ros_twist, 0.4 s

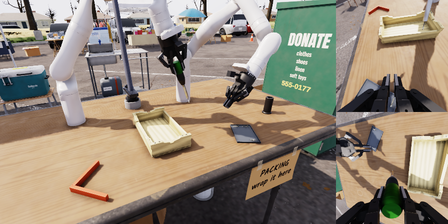R 379 130 299, -1 33 -94, 0 -94 -33, 33. L 485 333 135, 1 -66 -75, -99 9 -9, 8. Camera 1073 -218 460, -83 35 -43, 41 91 -4

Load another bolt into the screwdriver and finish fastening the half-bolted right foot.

right_twist: {linear: {x: -0.117, y: -0.181, z: -0.031}, angular: {x: -0.32, y: 0.00, z: 0.01}}
right_gripper: {position: 0.000}
left_twist: {linear: {x: 0.182, y: 0.040, z: -0.096}, angular: {x: 0.99, y: -0.20, z: -0.38}}
left_gripper: {position: 0.013}
